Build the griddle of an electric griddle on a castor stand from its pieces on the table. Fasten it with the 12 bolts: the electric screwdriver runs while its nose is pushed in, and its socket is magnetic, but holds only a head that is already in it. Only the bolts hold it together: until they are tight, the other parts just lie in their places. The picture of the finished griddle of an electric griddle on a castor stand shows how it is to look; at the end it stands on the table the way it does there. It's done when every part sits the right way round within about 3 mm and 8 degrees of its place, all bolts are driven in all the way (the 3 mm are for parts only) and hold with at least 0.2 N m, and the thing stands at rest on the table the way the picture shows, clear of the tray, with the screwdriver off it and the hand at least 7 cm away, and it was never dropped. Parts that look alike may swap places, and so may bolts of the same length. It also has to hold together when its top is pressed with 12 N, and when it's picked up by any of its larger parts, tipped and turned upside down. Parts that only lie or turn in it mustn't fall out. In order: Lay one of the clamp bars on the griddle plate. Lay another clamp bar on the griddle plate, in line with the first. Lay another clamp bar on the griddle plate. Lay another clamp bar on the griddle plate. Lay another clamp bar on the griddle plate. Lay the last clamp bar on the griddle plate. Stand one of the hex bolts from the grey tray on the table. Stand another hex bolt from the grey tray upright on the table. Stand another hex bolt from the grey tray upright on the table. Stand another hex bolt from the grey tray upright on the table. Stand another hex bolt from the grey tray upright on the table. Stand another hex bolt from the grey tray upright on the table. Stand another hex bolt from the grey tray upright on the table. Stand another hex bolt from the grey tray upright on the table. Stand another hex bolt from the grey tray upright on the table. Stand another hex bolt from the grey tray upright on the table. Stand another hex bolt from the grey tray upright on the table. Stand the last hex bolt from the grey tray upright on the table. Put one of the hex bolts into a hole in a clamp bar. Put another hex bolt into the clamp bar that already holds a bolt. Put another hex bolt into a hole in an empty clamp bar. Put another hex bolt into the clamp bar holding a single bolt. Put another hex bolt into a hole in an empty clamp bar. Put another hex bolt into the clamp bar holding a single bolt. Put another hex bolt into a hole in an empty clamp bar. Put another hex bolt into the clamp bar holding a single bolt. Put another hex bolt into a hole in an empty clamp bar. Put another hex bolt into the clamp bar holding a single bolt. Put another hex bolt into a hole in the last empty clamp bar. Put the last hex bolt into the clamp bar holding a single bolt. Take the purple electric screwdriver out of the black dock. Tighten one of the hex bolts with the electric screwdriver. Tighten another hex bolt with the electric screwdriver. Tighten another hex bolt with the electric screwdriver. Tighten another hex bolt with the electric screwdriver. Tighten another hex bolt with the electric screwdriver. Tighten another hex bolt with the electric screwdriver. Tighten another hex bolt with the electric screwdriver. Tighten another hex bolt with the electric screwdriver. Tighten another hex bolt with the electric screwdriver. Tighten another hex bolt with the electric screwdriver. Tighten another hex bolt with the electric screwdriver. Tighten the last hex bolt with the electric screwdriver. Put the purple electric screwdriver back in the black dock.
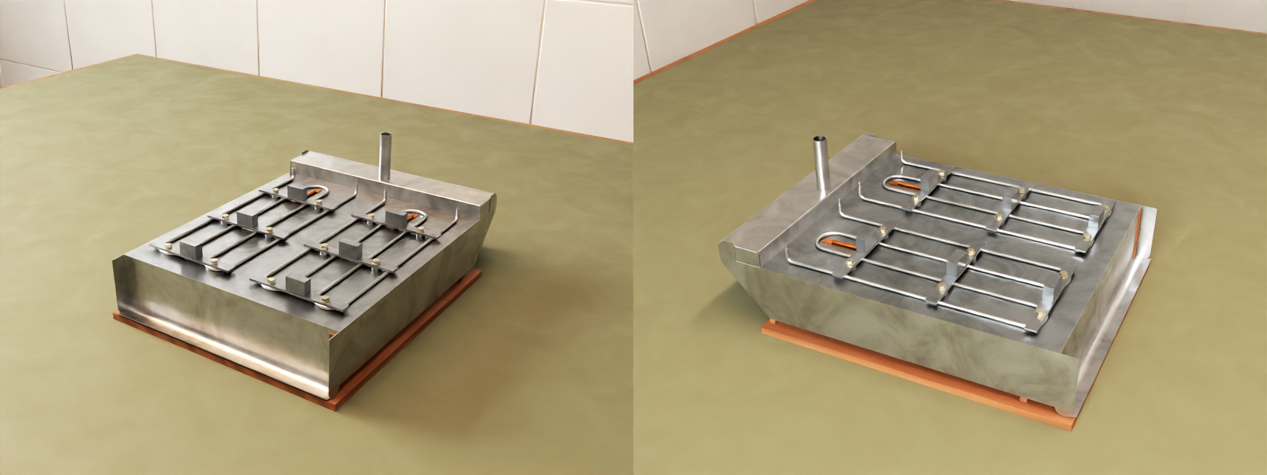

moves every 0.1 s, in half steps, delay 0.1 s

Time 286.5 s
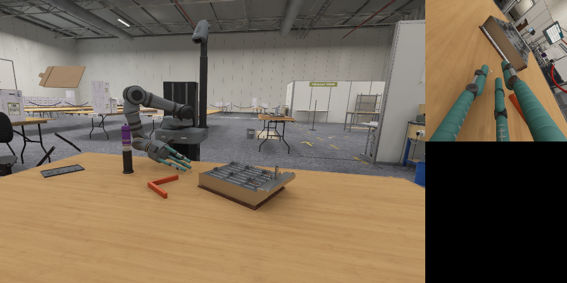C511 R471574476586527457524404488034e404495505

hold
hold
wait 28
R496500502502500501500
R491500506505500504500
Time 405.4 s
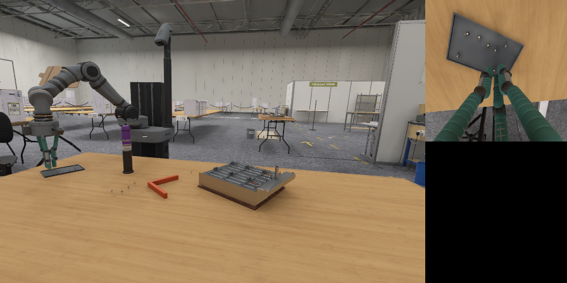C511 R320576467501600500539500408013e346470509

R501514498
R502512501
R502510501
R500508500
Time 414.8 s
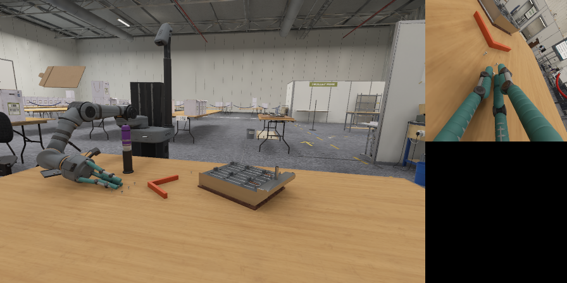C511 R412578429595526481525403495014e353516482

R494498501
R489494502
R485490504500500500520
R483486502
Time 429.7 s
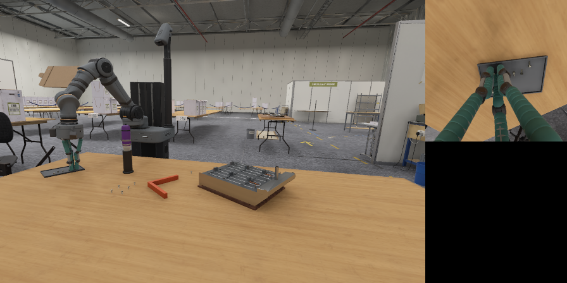C511 R342578473500600498489498401009e361463513

R500472500
R503468500
R508472496500496497500
R516484492499490492500
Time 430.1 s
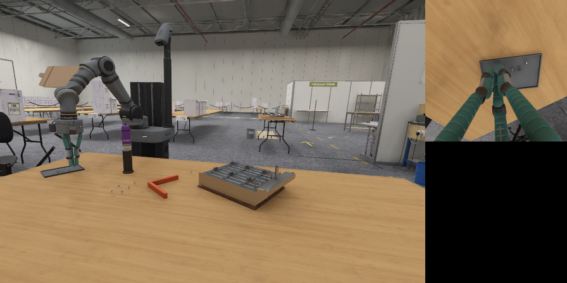C511 R342571473500600498490498401009e362460516

R524494488497486488500
R532500484495480484500
R540500483493476480500
R544500481492474477500
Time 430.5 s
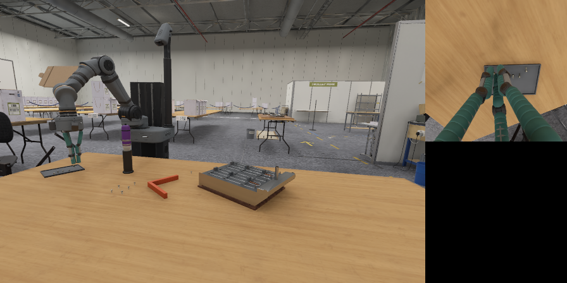C511 R348570470511599495502495400009e360461515

R546500479491472476500
R545502476488472476500
R547502478487474478500
R547500478487474478500
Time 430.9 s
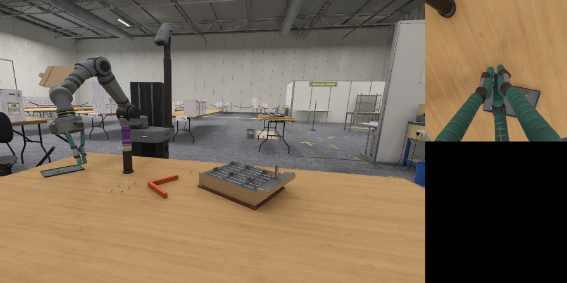C511 R358570465529596492521486403009e357463512

R548500479485474476500
R547500478482474477500
R548500476482474477500
R548502479481476478500
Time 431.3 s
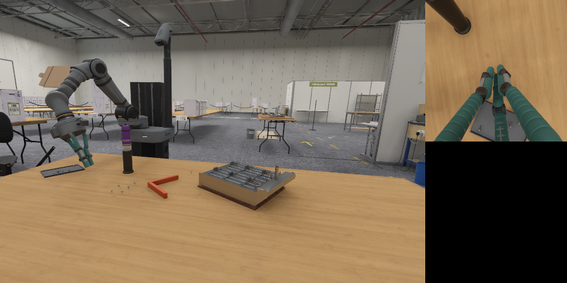C511 R369570460546588489537470412009e353467508

R547502478480478477500
R548500479480478477500
R547500478478478479500
R548502479476478479500
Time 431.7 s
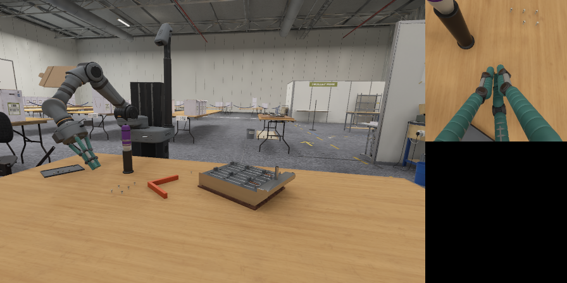C511 R379570455562578487545451425009e351472503

R548502479476478479500
R547502478476480479500
R547502478474482478500
R548500479474484478500
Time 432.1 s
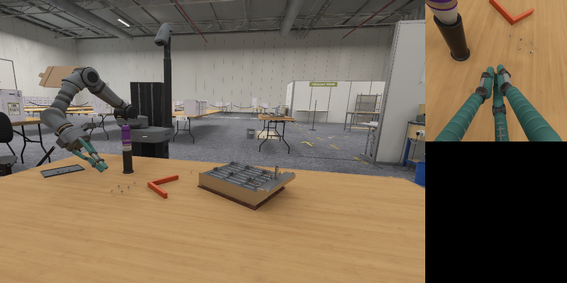C511 R390571450575564485547432444009e349480497

R548500479473484480500
R548502479472484481500
R548502476470486480500
R548502476471488478500
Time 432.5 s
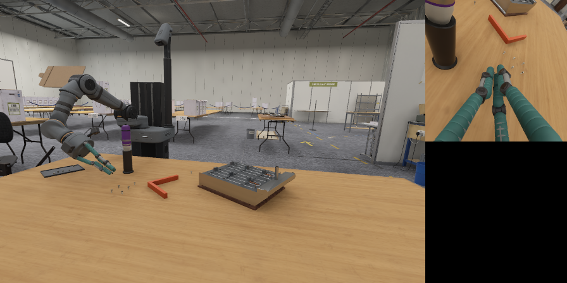C511 R401571445586549483541416465009e350489490

R546502479472490481500
R542502481473492482500
R536502485478494486500
R528504489483496490500
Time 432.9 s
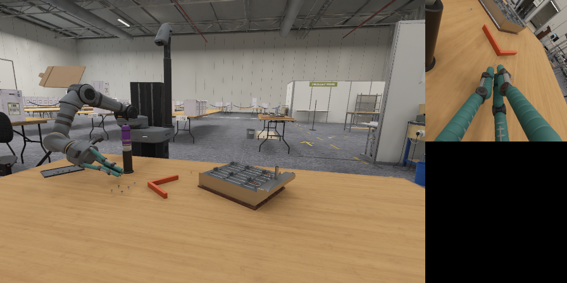C511 R410572441593532482530406487009e352500486

R519510492488498493500
R511518496494498495500
R504522498
R500520500
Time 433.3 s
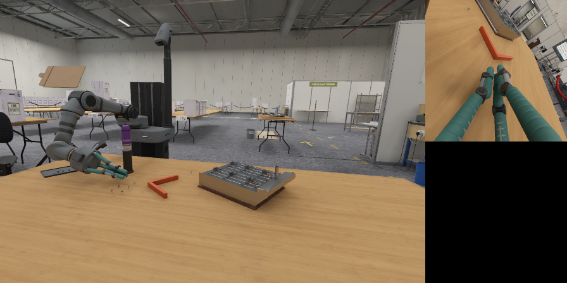C511 R414574439595527482526404495009e353505484

R500516500
R498510499
R500508500
hold
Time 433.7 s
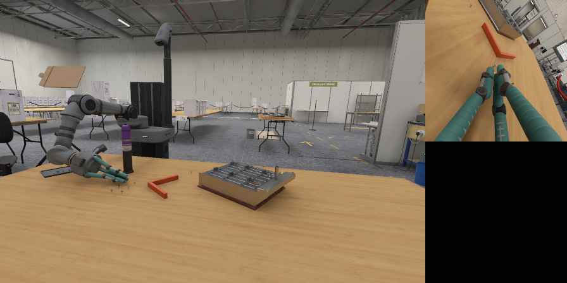C511 R414577439595526482526404495009e353508483

R500500500
hold
hold
hold
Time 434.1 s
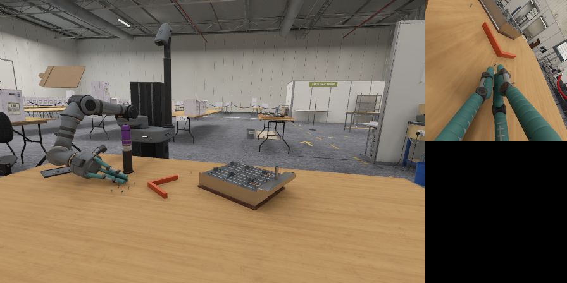C511 R414578439595526482526404495009e353508483

R500502500
R500504500
R500504500
R499502502
R499502502
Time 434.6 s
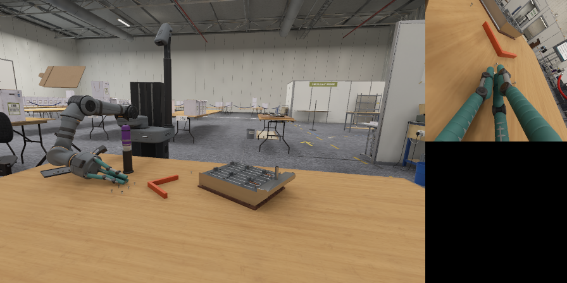C511 R414578439595526482526404495009e353509483

R500502500
R500500500
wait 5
R500500500500500500504
hold
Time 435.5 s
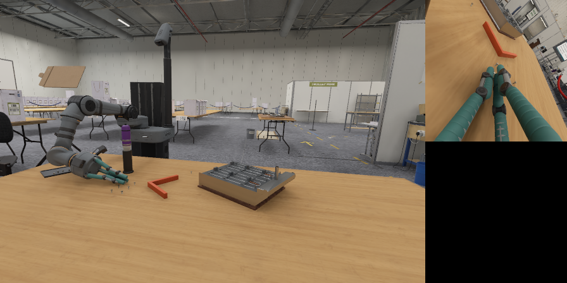C511 R414578439595526482526404495011e353509483

hold
R498500499
R494498501
R490496503
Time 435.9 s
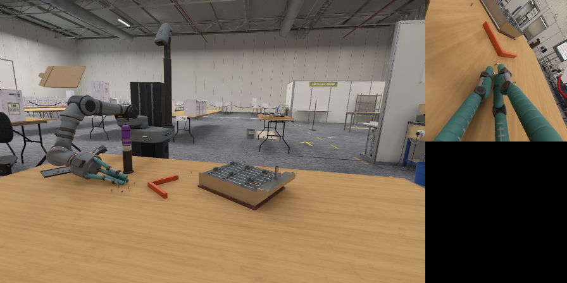C511 R414578439595527482526404495013e353509483

R485492504500500500520
R485488504
R486482502
R489482502
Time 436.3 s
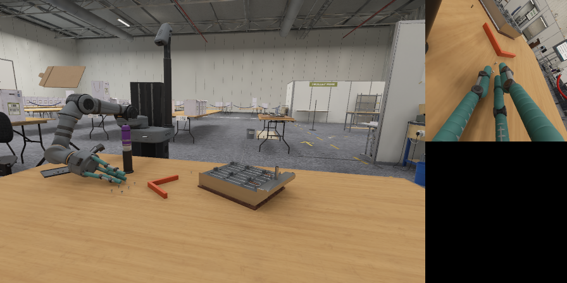C511 R410576440595527481526404495030e350506484

R493486500
R497494500
hold
hold
hold
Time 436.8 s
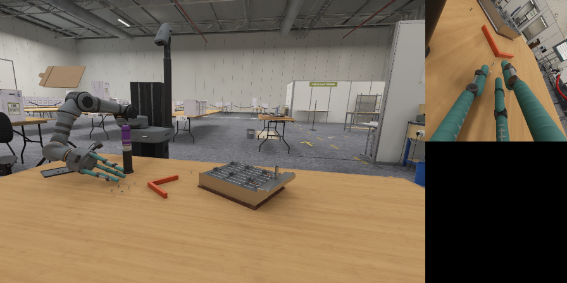C511 R409574440595527482526404495033e350505485

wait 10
R496500502
R490498503502502504500
R480498507504502511500
R469498514508502516500
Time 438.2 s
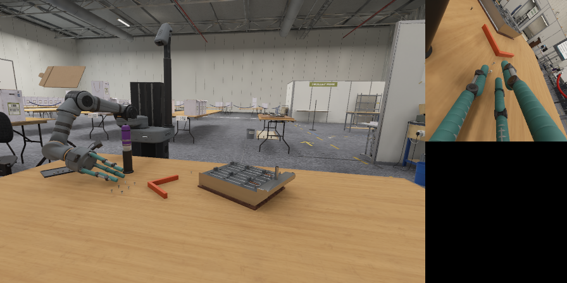C511 R408574441594529481528404494033e349504485

R454498518512502521500
R443498522515502526500
R436498525516504532500
R432498527516506535500
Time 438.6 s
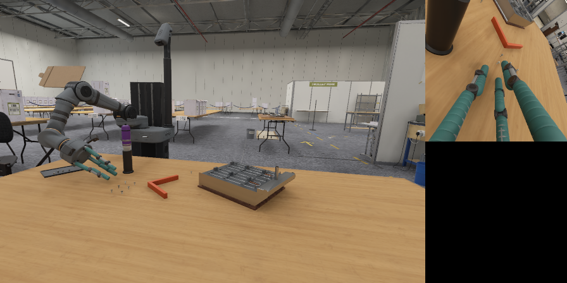C511 R397573445587546483544412484033e347493489

R432498527518506533500
R432498527518506533500
R432500527516508535500
R434498528516508535500
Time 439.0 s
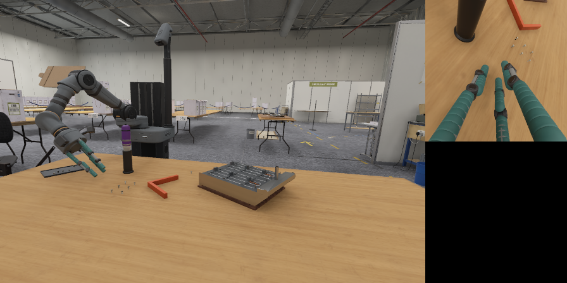C511 R381573452569571485565431469033e347477499

R434498528515508534500
R432500527514508535500
R434500528514508535500
R435498526514510535500
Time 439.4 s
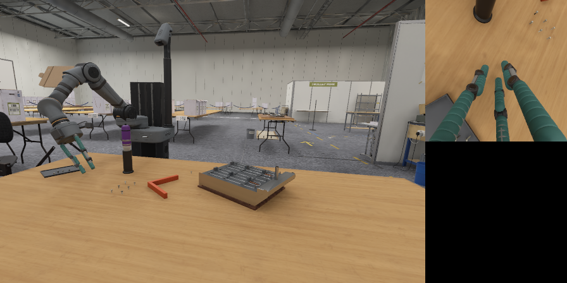C511 R366572458547587490578453458033e350469506

R432498527514510535500
R434500525514510535500
R435502526511510536500
R438502526511510536500
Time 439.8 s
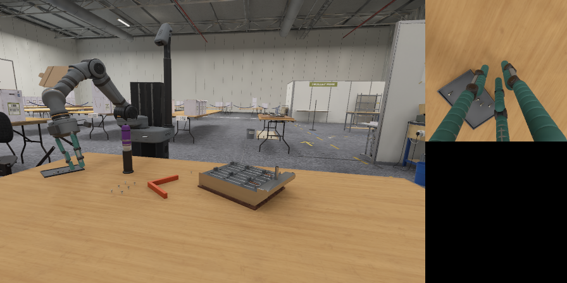C511 R351572464523597495583478448033e354464510

R445500524509510532500
R454502518507508528500
R468504513506506519500
R481506508503504512500
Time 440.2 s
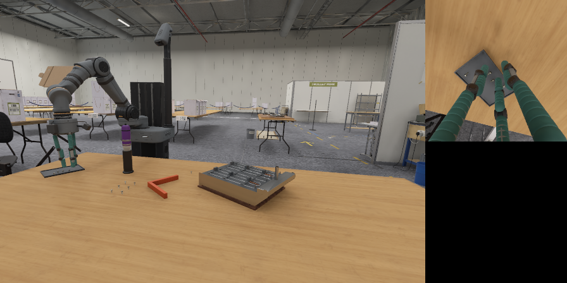C511 R341572468504600499581496442033e358463512

R489508504502500507500
R496506502
R500504500502500501500
hold
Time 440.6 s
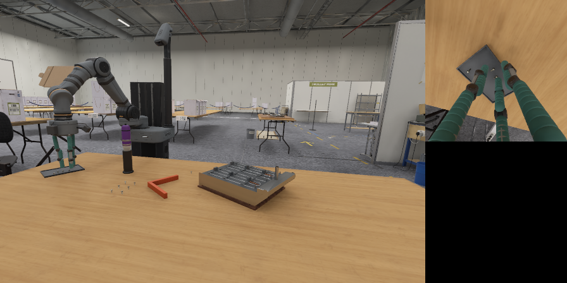C511 R340574469501600500581500442033e358463511

hold
hold
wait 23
R500500500500500500480
hold
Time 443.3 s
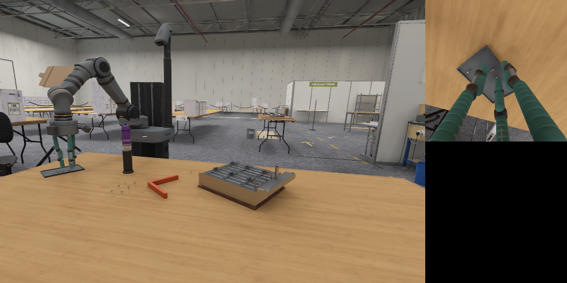C511 R340574469500600500581500442030e358463511

hold
hold
hold
hold
